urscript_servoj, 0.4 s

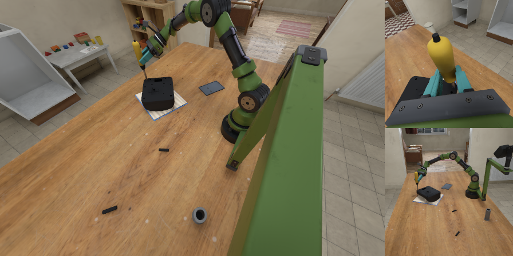R joints 16 42 -8 75 47 80 48, 589 -33 200, 49 69 -53, 82 -57 1, 33. Camera 16 436 537, 29 -51 -81, -87 -49 0
servoj([0.2790, 0.7320, -0.1387, 1.3059, 0.8194, 1.4032, 0.8453])
rq_move(165)

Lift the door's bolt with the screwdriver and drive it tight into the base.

servoj([0.2791, 0.7410, -0.1379, 1.3077, 0.8183, 1.3995, 0.8435])
rq_move(251)
